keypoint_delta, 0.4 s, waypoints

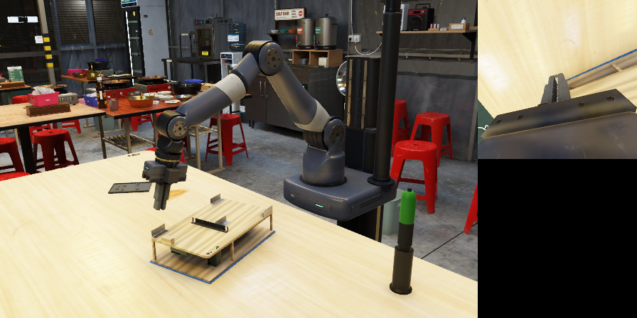R -229 461 1109, -22 97 -7, 74 21 64, 6. Base. Camera 1332, -1 29 96, 100 3 0

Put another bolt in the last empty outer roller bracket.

R518492417530509530515499529 B500500500
